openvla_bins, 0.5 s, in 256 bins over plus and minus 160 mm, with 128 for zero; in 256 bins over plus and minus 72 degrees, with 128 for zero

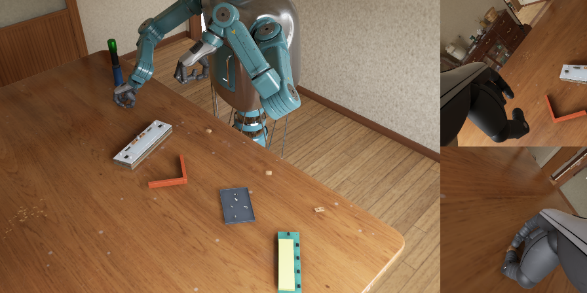R -406 -168 1836, 1 77 64, -94 -21 27, 2, tips 18 35 106, 19 58 107, 6 45 63. L -81 -191 1284, 1 77 64, 88 -31 35, 12, tips 18 -28 106, 17 -66 108, 6 -44 74. Base. Camera 1044, -1 -77 -64

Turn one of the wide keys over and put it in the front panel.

128 116 118 128 128 128 1 128 128 128 128 128 128 128 128 128 128 128 128 128 128 128 32 128 128 128 128 128 128 128 128 128 128 128 128
